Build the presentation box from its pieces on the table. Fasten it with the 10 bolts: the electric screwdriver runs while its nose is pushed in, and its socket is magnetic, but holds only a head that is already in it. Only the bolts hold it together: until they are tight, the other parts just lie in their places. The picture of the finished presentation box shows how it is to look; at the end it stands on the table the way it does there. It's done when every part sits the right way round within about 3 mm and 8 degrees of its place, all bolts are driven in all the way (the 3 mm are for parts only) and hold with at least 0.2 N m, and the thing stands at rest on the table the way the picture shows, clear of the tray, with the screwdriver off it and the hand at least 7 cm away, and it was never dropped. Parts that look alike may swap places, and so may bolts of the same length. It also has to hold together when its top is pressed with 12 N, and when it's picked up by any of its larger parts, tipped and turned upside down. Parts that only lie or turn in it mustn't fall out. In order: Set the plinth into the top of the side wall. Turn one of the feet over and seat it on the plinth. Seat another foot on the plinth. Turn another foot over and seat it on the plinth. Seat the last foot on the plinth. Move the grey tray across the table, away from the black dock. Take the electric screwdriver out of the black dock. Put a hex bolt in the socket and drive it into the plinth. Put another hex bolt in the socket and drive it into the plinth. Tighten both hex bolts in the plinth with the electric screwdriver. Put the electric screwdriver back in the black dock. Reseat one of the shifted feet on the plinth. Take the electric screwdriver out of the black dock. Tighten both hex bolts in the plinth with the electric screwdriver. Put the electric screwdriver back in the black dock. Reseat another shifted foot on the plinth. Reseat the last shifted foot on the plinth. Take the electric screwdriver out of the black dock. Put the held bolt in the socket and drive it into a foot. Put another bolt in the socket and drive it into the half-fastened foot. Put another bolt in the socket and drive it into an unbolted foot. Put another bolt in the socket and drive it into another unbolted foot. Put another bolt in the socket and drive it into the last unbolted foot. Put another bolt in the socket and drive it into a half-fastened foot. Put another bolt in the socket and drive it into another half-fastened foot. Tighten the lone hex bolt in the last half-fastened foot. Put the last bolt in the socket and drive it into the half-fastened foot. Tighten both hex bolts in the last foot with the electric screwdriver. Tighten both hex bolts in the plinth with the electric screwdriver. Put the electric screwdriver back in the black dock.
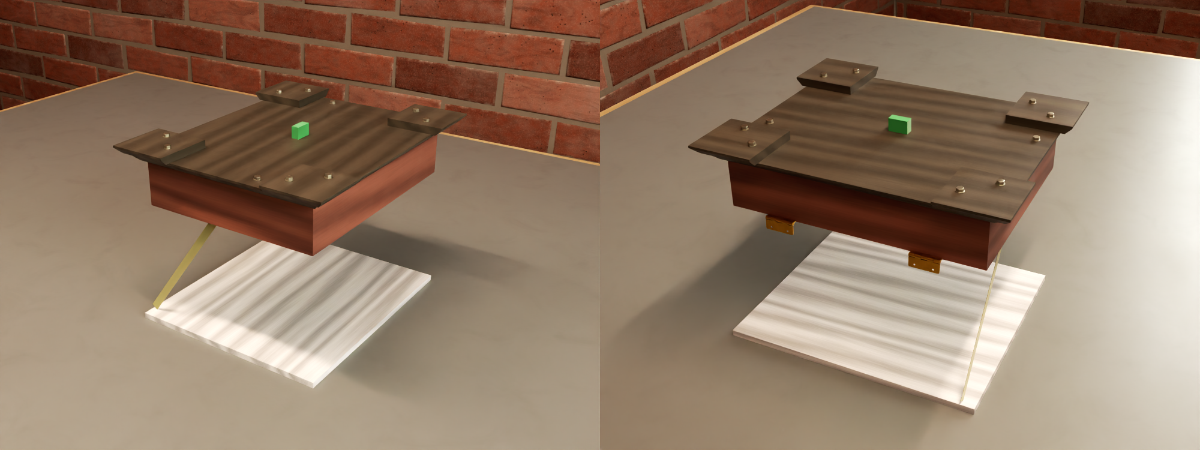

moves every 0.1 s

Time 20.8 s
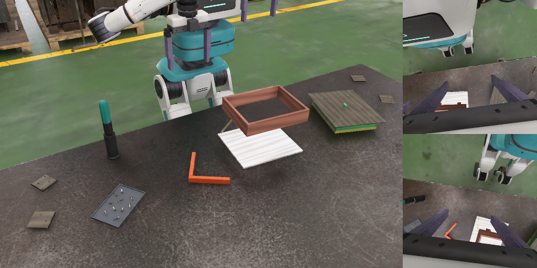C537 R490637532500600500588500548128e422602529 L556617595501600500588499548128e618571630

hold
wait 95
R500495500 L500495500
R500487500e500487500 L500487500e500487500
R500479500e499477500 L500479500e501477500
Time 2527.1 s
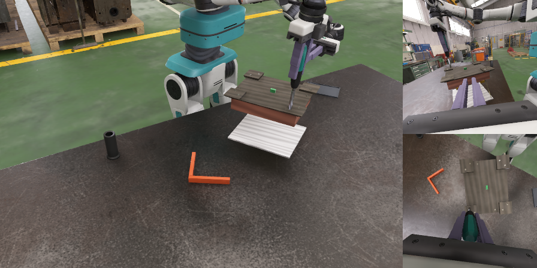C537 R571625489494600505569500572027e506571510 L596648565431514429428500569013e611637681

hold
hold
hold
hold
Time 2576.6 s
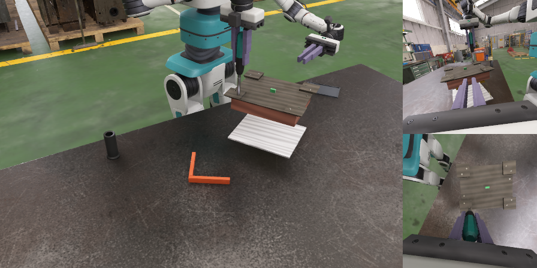C537 R532624510505600504571499429027e455574504 L596648565431514429428500569013e611637682

R500501499500533500500
R500501500500533500500
R501501501500533500500
R501501501500533500500
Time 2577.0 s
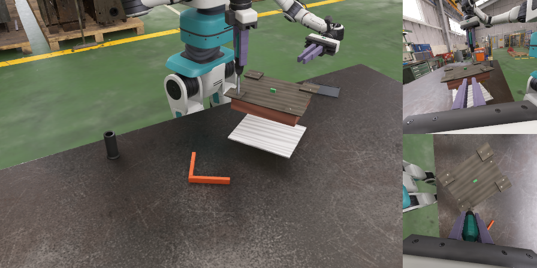C537 R532624510506600501527499404027e454573504 L596648565431514429428500569013e611637681

R501501501500532499500e498496501
R500501501500532499500
R500501501500533500500
R500502500501533500500
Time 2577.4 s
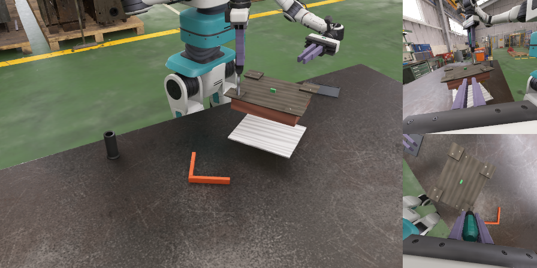C537 R532624510507600497477499403027e454572504 L596648565431514429428500569013e611637681

R500502499501532500500
R500501499500533500500
R500501499500533500500e503495500
R501501500500533500500
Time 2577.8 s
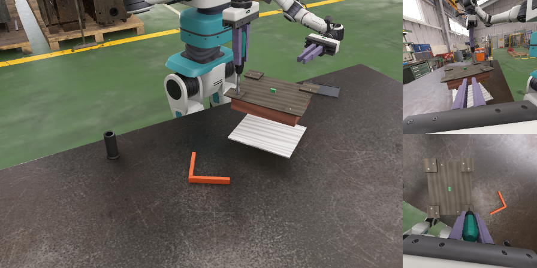C537 R531625510505600495433500426027e455571504 L596648565431514429428500569013e611637681

R502501500500533500500
R501501500499532500500
R501501500499532499500
R500501500500533499500
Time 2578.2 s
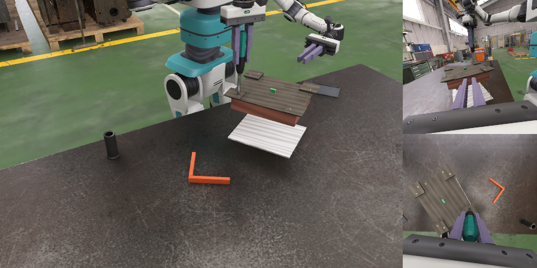C537 R532624511502600493405500467027e457570504 L596648565431514429428500569013e611637681

R499501500500533500500e503495500
R499501500500533500500
R500501500500533500500
R500501499501533500500
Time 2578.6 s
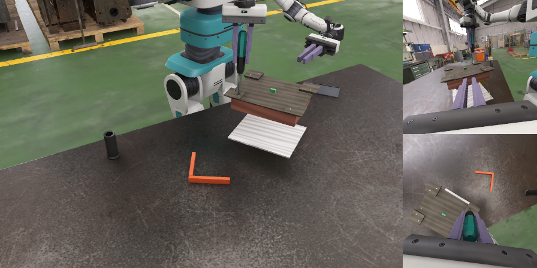C537 R532624511499600492402500518027e459568504 L596648565431514429428500569013e611637681

R501502499501532500500
R501502500500524500500
hold
hold
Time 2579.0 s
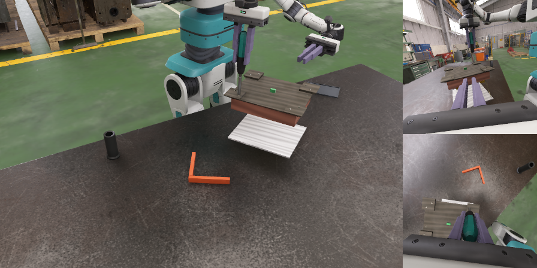C537 R532625511496600493413500550027e461567504 L596648565431514429428500569013e611637681

hold
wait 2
R500500500
R500499500
R500498501501497500500
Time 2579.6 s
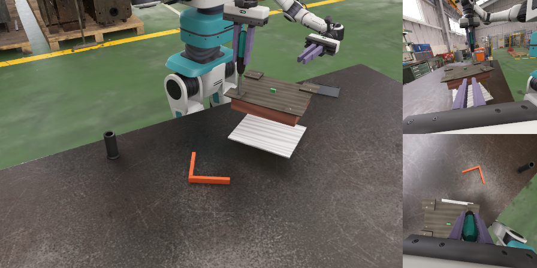C537 R532624511496600494413500549027e461567504 L596648565431514429428500569013e611637681

R500496501501494500500
R500496500501483501500e500497501
R500498499501468502500
R500499500502458502500
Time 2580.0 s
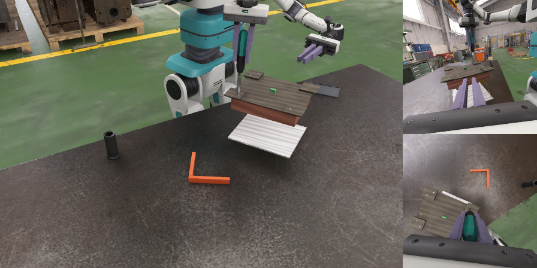C537 R531624511496600494401497516027e461567504 L596648565431514429428500569013e611637682

R500499500502453503500
R500499499502452503500e501501499
R500499500503451503500
R500499500503451502500
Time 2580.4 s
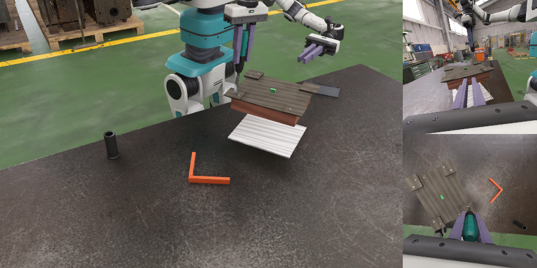C537 R531624510495600496417494445027e461568504 L596648565431514429428500569013e611636681

R500499500503451502500
R500499500503451502500e501501500
R501499501503451502500
R501499501503451502500
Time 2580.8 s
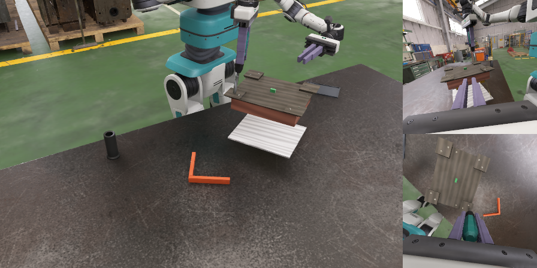C537 R532623510495600497477496403027e462570503 L596648565431514429428500569013e611637681

R500500500503451502500
R500500500503450502500
R500499500503450502500e501500500
R500498501503451502500
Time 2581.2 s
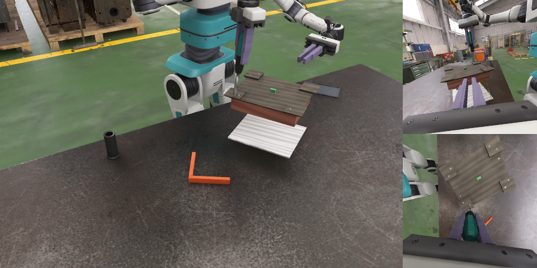C537 R532624510495600497551500414027e463571503 L596648565431514429428500569013e611637682

R500499501504451501500
R500499500504451501500
R499499499503451501500
R500499500503451501500e501500500
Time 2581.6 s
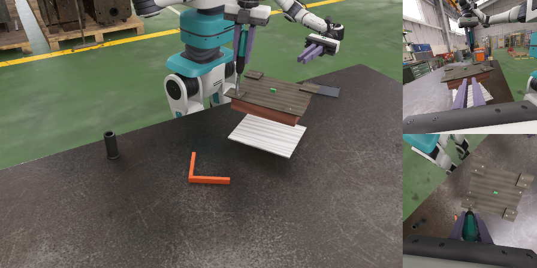C537 R532623510495600499596505472027e463573503 L596648565431514429428500569013e611637682

R499500501504451501500
R500499501504451501500
R500499500503451501500
R500499500503450501500e501501499
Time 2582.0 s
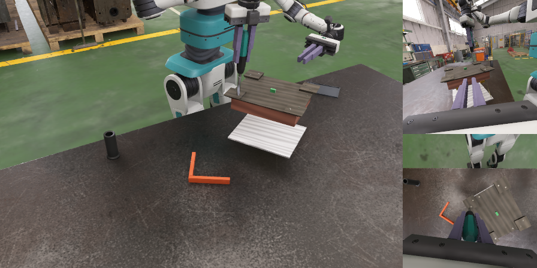C537 R532624511494600500589506546027e463574503 L596648565431514429428500569013e611637682

R500500500504450500500
R501500500504451500500
R501499500503453500500
R500499500503461500500
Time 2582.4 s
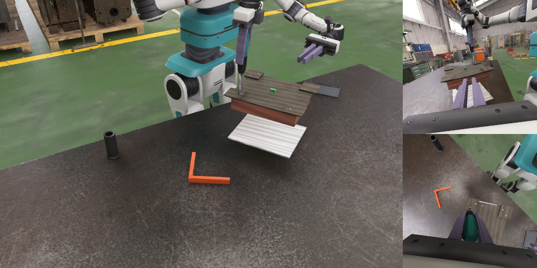C537 R532624511493600501536502593027e464576502 L596648565431514429428500569013e611637681

R499499500502473500500
R499499500501486500500e499498500
R500500500500495500500
hold
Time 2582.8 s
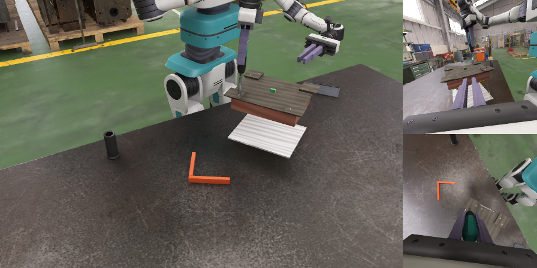C537 R532624511493600501518500598027e464576502 L596648565431514429428500569013e611637681

hold
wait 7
R500500500
R500501501
R500502501500503500500
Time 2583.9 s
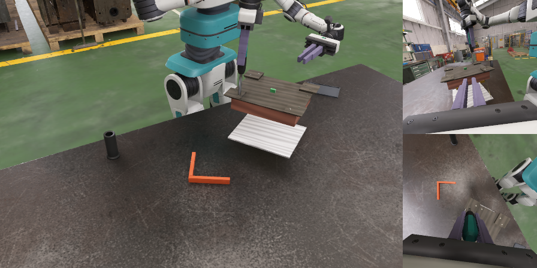C537 R532624511493600501518500598027e464576502 L596648565431514429428500569013e611637681

R501501501500515500500
R501501501500527500500
R500501501500532500500
R500501501501533499500
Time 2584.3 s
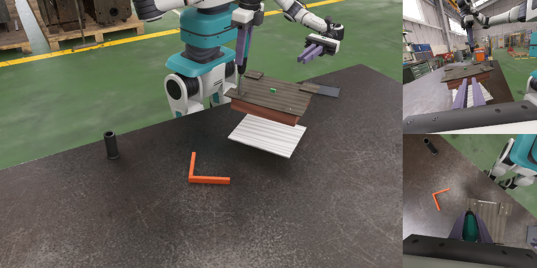C537 R532624511494600503556501583027e464576502 L596648565431514429428500569013e611637681

R500502500501533499500e493498501
R499502500500533500500
R499501500500533500500
R500501500500532500500
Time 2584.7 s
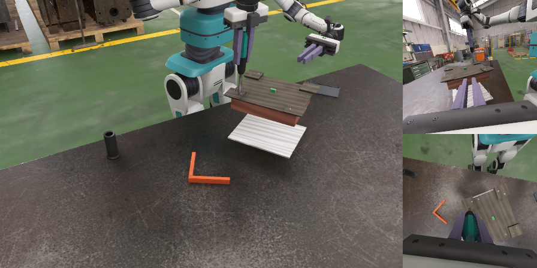C537 R532624511498600506589500545027e461575503 L596648565431514429428500569013e611637681

R500501500501532501500
R500501500501533501500
R500501501500533500500
R499501501500533500500e492497502
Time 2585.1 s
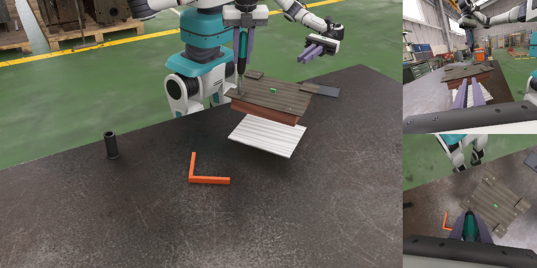C537 R533624511501600506600500497027e459575503 L596648565431514429428500569013e611637681

R499501501501533500500
R499501501501533500500
R499501500500532500500
R499501500500532500500
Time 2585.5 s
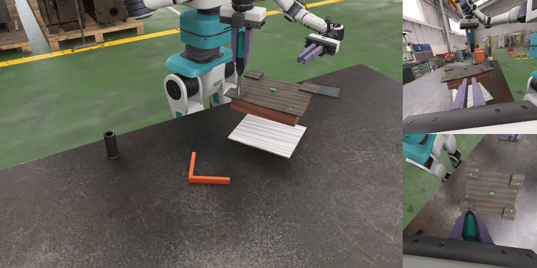C537 R532625511504600506586499449027e457575504 L596648565431514429428500569013e611637682

R499501499500533500500
R499501498500533501500
R499501498500533501500
R499500499500533501500e498495501
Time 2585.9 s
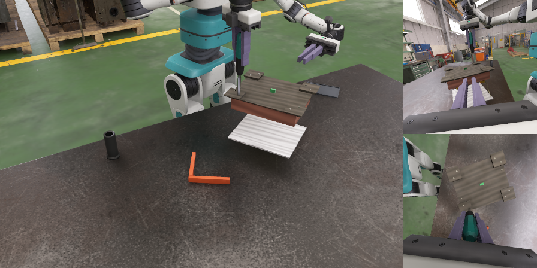C537 R532625511507600504550500413027e454575504 L596648565431514429428500569013e611637682

R499499500500533501500
R499499501500532501500
R499499501500532501500
R499499501500533501500
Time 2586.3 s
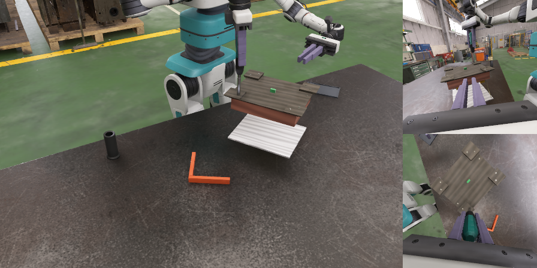C537 R532625511508600499502499400027e453574504 L596648565431514429428500569013e611637681

R499499501501533501500
R499499501501533501500
R499499501501533501500e504494500
R499499501501533501500
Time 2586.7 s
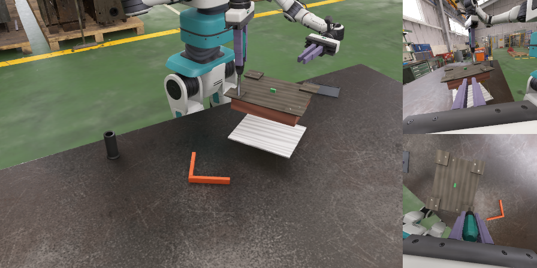C537 R532625511507600496453499412027e454573504 L596648565431514429428500569013e611637681

R499499501501533501500
R500499501501532501500
R500500501502532501500
R501500502502533501500
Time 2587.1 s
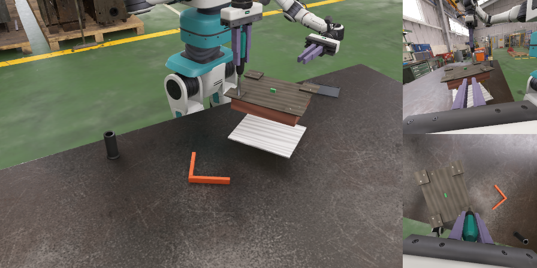C537 R532625510504600493416500445027e456572504 L596648565431514429428500569013e611637681

R501499503501533501500e507494500
R500499503501533500500
R499499503502533499500
R499499503502532499500
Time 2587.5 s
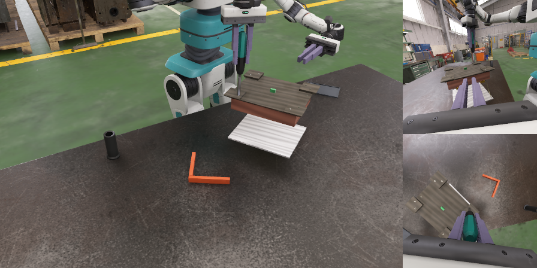C537 R531625511501600491400500493027e458570504 L596648565431514429428500569013e611637682

R500499503502532500500
R500500503502533500500
R500500502502533500500e504495500
R501500502503530500500
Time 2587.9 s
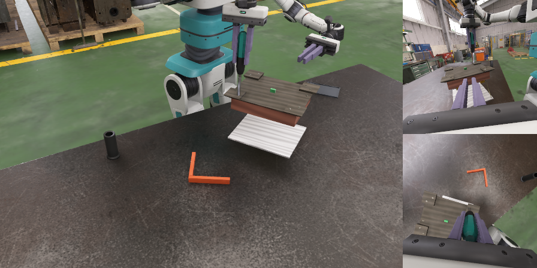C537 R531625511497600492409501542027e460568504 L596647565431514429428500569013e611637682

R501500502502517500500
R501500503502505500500
hold
hold
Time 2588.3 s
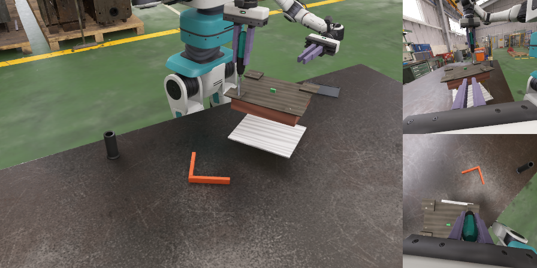C537 R531625511496600492414500551027e461568504 L596648565431514429428500569013e611637682

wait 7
R501501502502499499500
R501501502502484499500
R501501502502463500500
R501501503502452500500
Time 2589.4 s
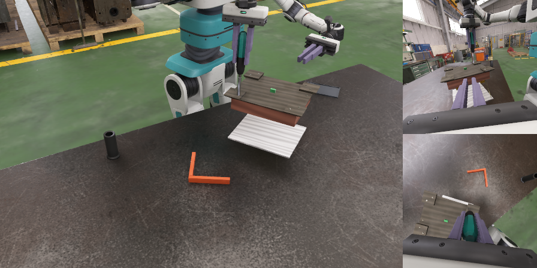C537 R531625511498600491404500527027e460569504 L596648565431514429428500569013e611637682

R501500503502449500500e492504500
R500500503502448500500
R500500502502448501500
R500500502502448501500
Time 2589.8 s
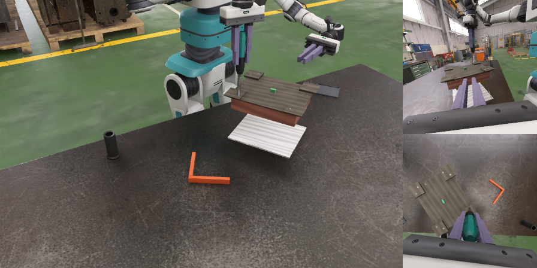C537 R532625511504600492412499452027e457571504 L596648565431514429428500569013e611637681

R500500502502448501500e494503501
R499500502502448501500
R499500502502449501500
R499500501501449501500
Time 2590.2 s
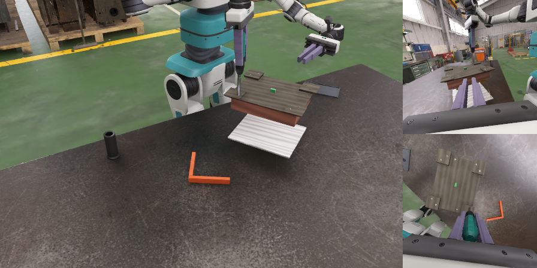C537 R532625511508600497470499405027e454573504 L596648565431514429428500569013e611637681

R499500501501448501500
R499500501501448502500e502501499
R499500501500449501500
R499500500500449501500
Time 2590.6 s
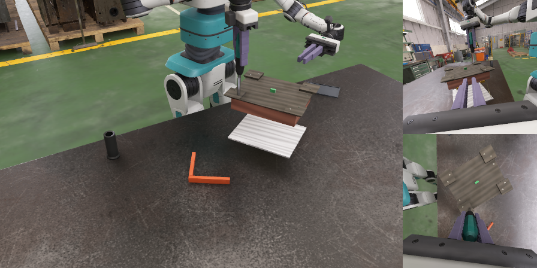C537 R532625511507600503547499412027e454574504 L596648565431514429428500569013e611637681

R499500500500450501500
R499499500500450501500e508499498
R499499500499449501500
R500499500499449501500
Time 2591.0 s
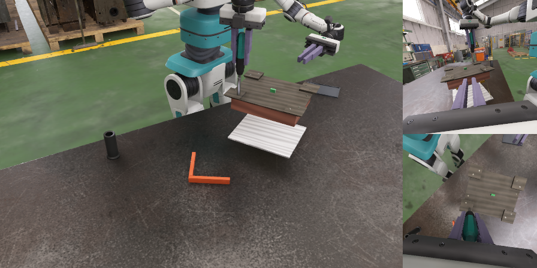C537 R532625511503600507595500470027e457575503 L596648565431514429428500569013e611637681

R500499499499450500500
R500499499500450500500e508499499
R501499499500450500500
R502499500499450500500
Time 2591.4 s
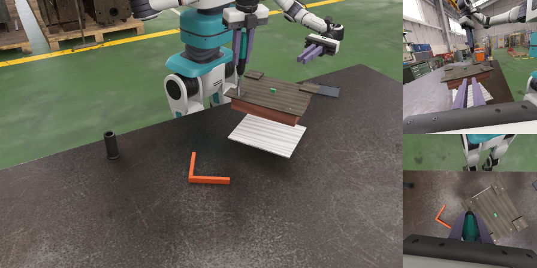C537 R532625511496600507590500544027e461575503 L596648565431514429428500569013e611637682

R502499500499450499500
R501499500500449498500e504500499
R501499500500450498500
R502499500500465498500
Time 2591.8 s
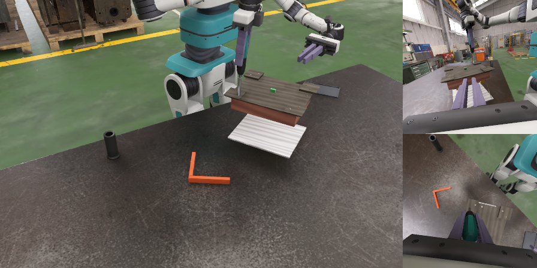C537 R532625511492600502533501594027e464576502 L596647565431514429428500569013e611636681

R502499500500486499500
hold
R502499500500500498500
hold
hold
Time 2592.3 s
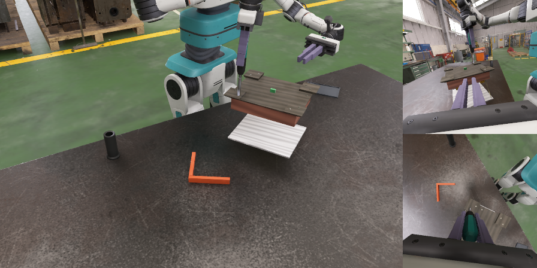C537 R532625511492600501521501598027e465576502 L596648565431514429428500569013e611637681

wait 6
R502498501
R502497501
R503495501
R503491501
R503491503
R501495506501500499500
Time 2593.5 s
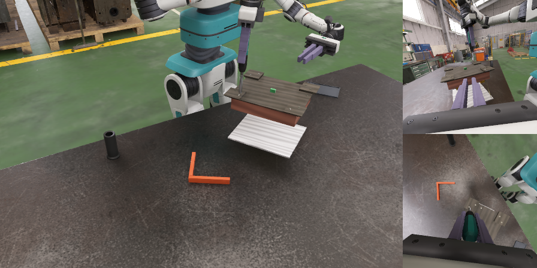C537 R533623512493600501521500598027e465575502 L596648565431514429428500569013e611637681

R501498512500498500500
R502499518500497500500
R502500516
R500500508
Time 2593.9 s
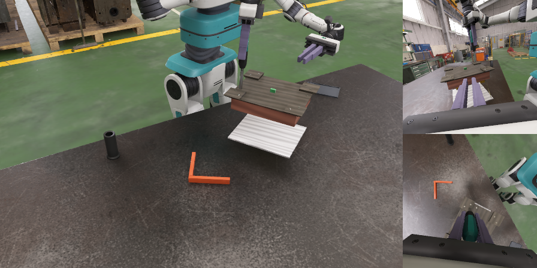C537 R533622518493600501518500598027e467575502 L596648565431514429428500569013e611637681

R499501502
R499501501
R500501501
R500501500
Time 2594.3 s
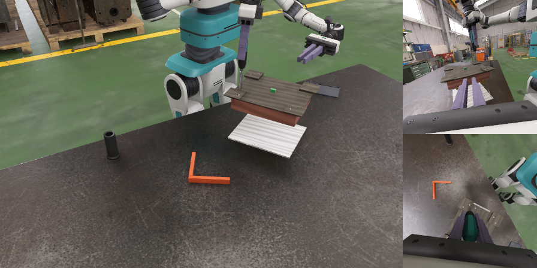C537 R533623519493600501518500598027e466575502 L596648565431514429428500569013e611637681

R499501500
R499501501
hold
hold
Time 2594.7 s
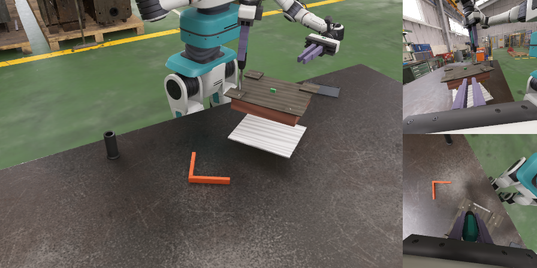C537 R533624519493600501518500598027e466576502 L596648565431514429428500569013e611637681

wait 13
R499499499
R497499499
R495499499
R495499500
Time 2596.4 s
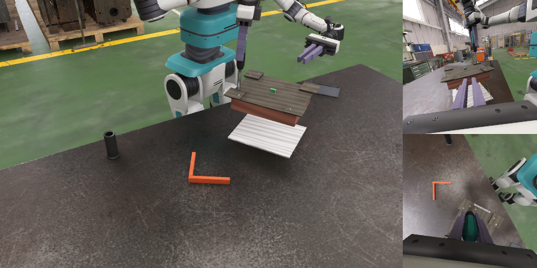C537 R531624518493600501518500598027e465576502 L596648565431514429428500569013e611637681

R495499501
R495499501
hold
R498499500
